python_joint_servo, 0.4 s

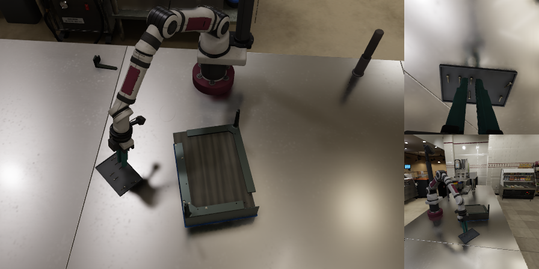R joints 33 51 87 -13 36 3, 426 -286 35, 15 -14 -98, 67 74 0, 13. Camera 981 36 1108, -54 -5 -84, -8 100 0
arm.servo_j([0.574, 0.882, 1.510, -0.228, 0.632, 0.051])
arm.gripper.move(0.013)

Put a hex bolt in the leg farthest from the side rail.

arm.servo_j([0.578, 0.926, 1.507, -0.208, 0.582, 0.030])
